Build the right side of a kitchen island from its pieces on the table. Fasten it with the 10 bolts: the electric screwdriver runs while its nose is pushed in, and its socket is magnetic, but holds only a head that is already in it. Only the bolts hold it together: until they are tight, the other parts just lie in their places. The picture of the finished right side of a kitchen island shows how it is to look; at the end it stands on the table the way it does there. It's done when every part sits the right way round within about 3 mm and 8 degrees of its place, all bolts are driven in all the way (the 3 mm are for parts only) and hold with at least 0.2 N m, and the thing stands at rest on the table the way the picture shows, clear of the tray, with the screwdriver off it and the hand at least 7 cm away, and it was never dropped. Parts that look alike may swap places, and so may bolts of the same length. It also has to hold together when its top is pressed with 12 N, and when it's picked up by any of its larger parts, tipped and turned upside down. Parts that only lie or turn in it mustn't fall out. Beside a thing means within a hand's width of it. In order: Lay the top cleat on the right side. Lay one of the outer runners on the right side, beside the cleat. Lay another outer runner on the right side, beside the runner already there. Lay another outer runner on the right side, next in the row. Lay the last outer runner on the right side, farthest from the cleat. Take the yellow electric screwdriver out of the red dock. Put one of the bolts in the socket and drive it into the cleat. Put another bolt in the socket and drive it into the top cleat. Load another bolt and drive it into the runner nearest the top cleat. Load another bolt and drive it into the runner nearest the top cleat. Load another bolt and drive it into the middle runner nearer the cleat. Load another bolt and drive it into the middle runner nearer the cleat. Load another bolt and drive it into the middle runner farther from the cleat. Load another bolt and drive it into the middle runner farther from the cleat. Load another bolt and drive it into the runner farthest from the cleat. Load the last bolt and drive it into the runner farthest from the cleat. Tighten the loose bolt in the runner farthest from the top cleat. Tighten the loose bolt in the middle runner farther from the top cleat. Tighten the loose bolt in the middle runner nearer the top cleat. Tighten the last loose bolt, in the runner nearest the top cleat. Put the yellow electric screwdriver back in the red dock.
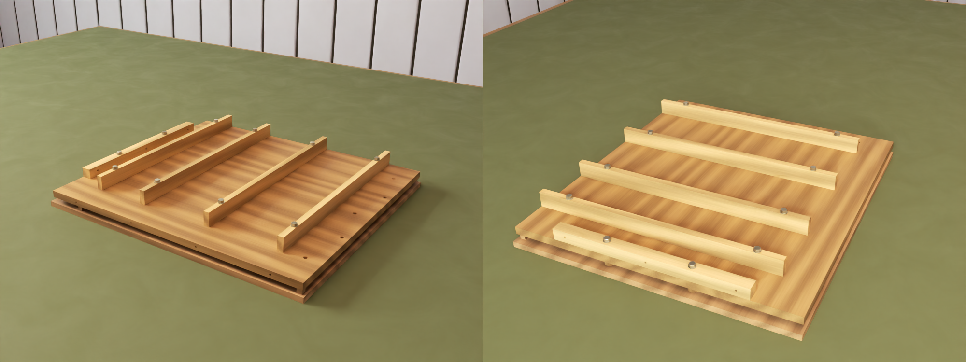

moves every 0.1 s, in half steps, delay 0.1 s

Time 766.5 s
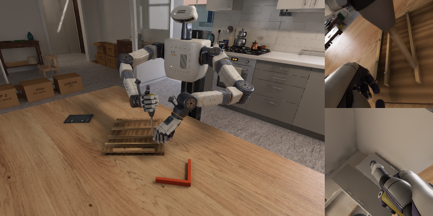C525 R502580444590477463458476413000t568594580i522545585m505542582r489540579l471546576e443565550 L505630431500600500587500550004t518466606i518439608m506457574r490460566l479461559e602583474

R499500497
R501500498
R503502499
R500502500
R500502500
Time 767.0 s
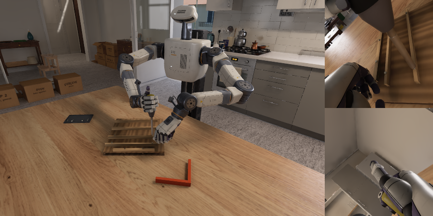C525 R502580444590478463458475413000t568594580i522545585m505542582r489540579l471546576e444565550 L505630431500600500587500550004t518466606i518439608m506457574r490460566l479461559e602583474

hold
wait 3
Ri500498496
Rm500499494
hold
hold
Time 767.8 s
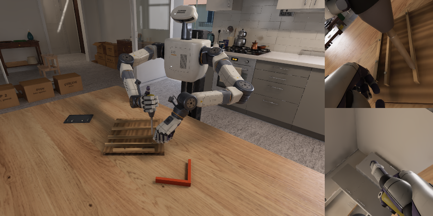C525 R502580443590478463458475413000t568594580i522545585m505542582r489540579l471546576e444565550 L505630431500600500587500550004t518466606i518439608m506457574r490460566l479461559e602583474

hold
hold
R498502499
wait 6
R500500500
hold
R499498502
hold
R497500501
R498500499
R500500496
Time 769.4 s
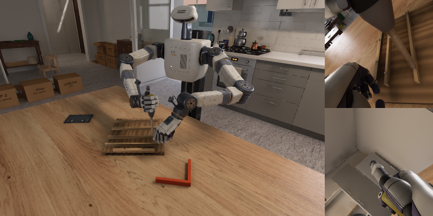C525 R502580444590478463458475413000t568594580i522545585m505542582r489540579l471546576e444565550 L505630431500600500587500550004t518466606i518439608m506457574r490460566l479461559e602583474

hold
R503498495
R503498499
hold
R502498505i500498495l500499498
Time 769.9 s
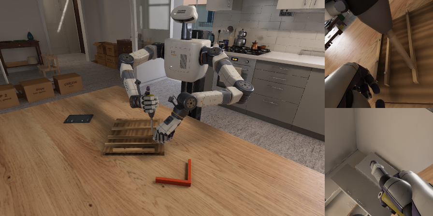C525 R502581443590478463458476412000t568594580i522545585m505542582r489540579l471546576e444565549 L505630431500600500587500550004t518466606i518439608m506457574r490460566l479461559e602583474

R502498505
R502498505
R498498504
hold
R496500500
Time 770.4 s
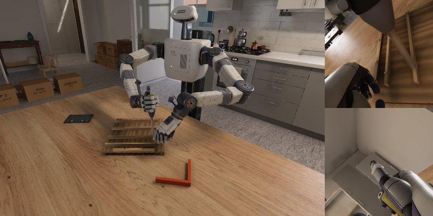C525 R502580444590478463458475413000t568594580i522545585m505542582r489540579l471545576e444565550 L505630431500600500587500550004t518466606i518439608m506457574r490460566l479461559e602583474

R497500497
R499500493
R502500496
R502500501
hold
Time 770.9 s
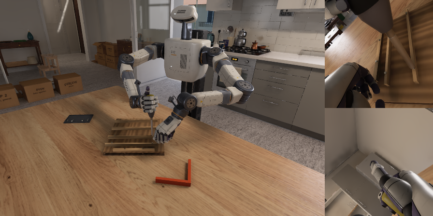C525 R502581443590477463458475413000t568594580i522545585m505542582r489540579l471545576e444565550 L505630431500600500587500550004t518466606i518439608m506457574r490460566l479461559e602583474

Rr500500494
hold
hold
hold
hold
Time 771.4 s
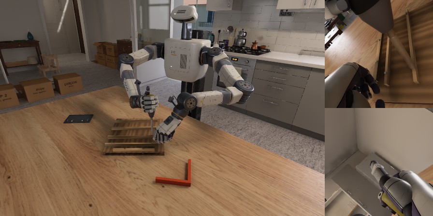C525 R502581443590477463458475413000t568594580i522545585m505542582r489540579l471545576e444565550 L505630431500600500587500550004t518466606i518439608m506457574r490460566l479461559e602583474

hold
hold
hold
hold
hold
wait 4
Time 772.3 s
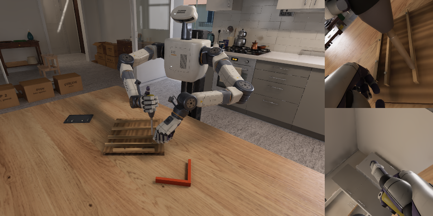C525 R502581443590478463458475413000t568594580i522545585m505542582r489540579l471545576e444565550 L505630431500600500587500550004t518466606i518439608m506457574r490460566l479461559e602583474

R500500500
R503502499
R503506499
R503508499
R503512499
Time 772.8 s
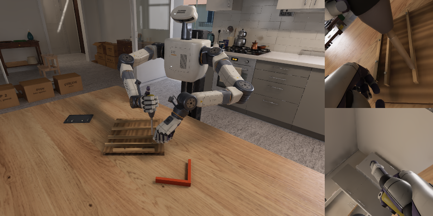C525 R502581443590478463458475413000t568593580i522545585m505542582r489540579l471545576e444565549 L505630431500600500587500550004t518466606i518439608m506457574r490460566l479461559e602583474

R501512498
hold
hold
R500508500
hold
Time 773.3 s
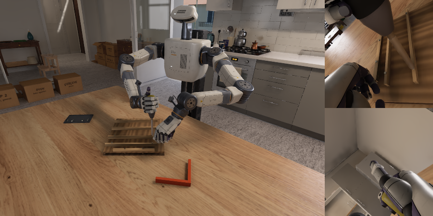C525 R502581443590479463458475413000t568593580i522545585m505542582r489540579l471545576e445566549 L505630431500600500587500550004t518466606i518439608m506457574r490460566l479461559e602583474

hold
hold
hold
hold
hold
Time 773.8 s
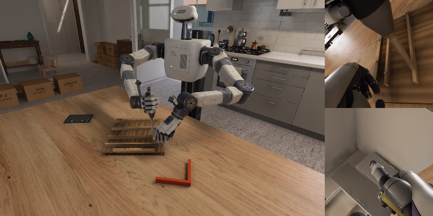C525 R502581443590479463458475413000t568593580i522545585m505542582r489540579l471545576e445566549 L505630431500600500587500550004t518466606i518439608m506457574r490460566l479461559e602583474

hold
hold
hold
hold
hold
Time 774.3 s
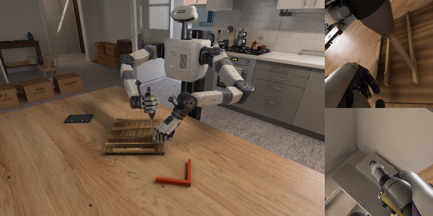C525 R502581443590479463458475413000t568593580i522545585m505542582r489540579l471545576e445566549 L505630431500600500587500550004t518466606i518439608m506457574r490460566l479461559e602583474

hold
hold
hold
hold
hold
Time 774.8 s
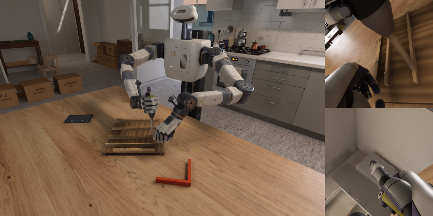C525 R502582443590479463458475413000t568593580i522545585m505542582r489540579l471545576e445566549 L505630431500600500587500550004t518466606i518439608m506457574r490460566l479461559e602583474

hold
hold
hold
hold
hold
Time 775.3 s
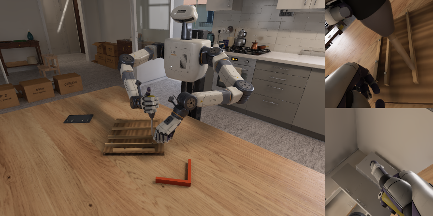C525 R502582443590479463458475413000t568593580i522545585m505542582r489540579l471545576e445566549 L505630431500600500587500550004t518466606i518439608m506457574r490460566l479461559e602583474

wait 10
R498510499
R498514499
R500514500
hold
R500512500
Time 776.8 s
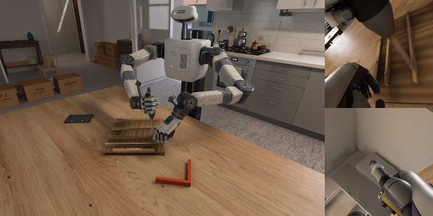C525 R502582443591479463459475413000t568593580i522545585m505542582r489540579l471545576e445566549 L505630431500600500587500550004t518466606i518439608m506457574r490460566l479461559e602583474

hold
hold
hold
hold
hold
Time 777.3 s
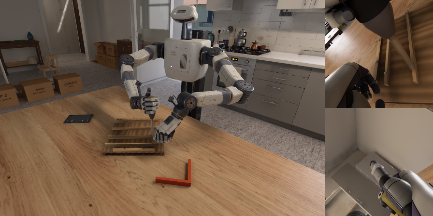C525 R503582443591479463459475413000t568593580i522545585m505542582r489540579l471545576e445566549 L505630431500600500587500550004t518466606i518439608m506457574r490460566l479461559e602583474

R500512500
hold
hold
hold
hold
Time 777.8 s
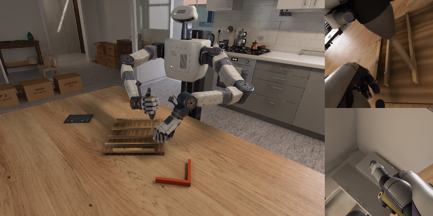C525 R503583443591479463459475413000t568593580i522545585m505542582r489540579l471545576e445566549 L505630431500600500587500550004t518466606i518439608m506457574r490460566l479461559e602583474

hold
hold
hold
R498512499
hold
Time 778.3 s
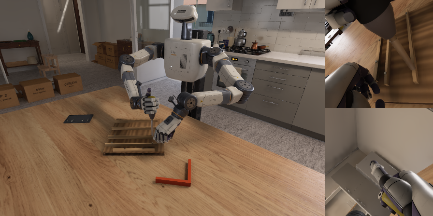C525 R503583443591479463459475413000t568593580i522545585m505542582r489540579l471545576e445566549 L505630431500600500587500550004t518466606i518439608m506457574r490460566l479461559e602583474

hold
hold
hold
hold
hold
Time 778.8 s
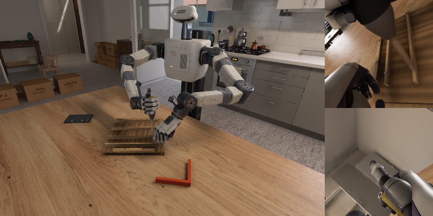C525 R503583443591479463459475413000t568593580i522545585m505542582r489540579l471545576e445566549 L505630431500600500587500550004t518466606i518439608m506457574r490460566l479461559e602583474

hold
hold
hold
hold
hold
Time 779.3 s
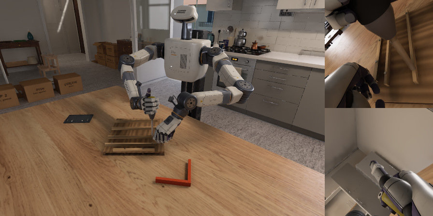C525 R503583443591479463459475413000t568593580i522545585m505542582r489540579l471545576e445567549 L505630431500600500587500550004t518466606i518439608m506457574r490460566l479461559e602583474

hold
hold
hold
hold
hold
